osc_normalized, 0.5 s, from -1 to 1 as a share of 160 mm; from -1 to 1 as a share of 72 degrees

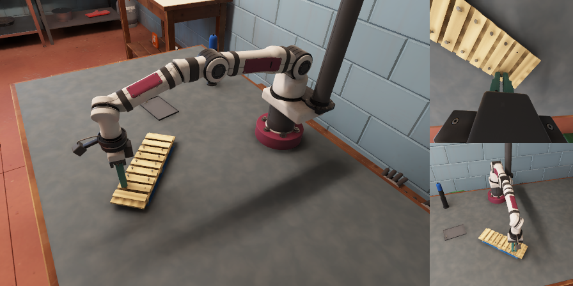R 573 -15 49, 0 0 -100, 22 98 0, 6. Camera 667 580 685, -42 -63 -66, -85 53 4

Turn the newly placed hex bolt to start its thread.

[0.000, 0.000, 0.003, 0.002, -0.001, -0.007, 0.48]
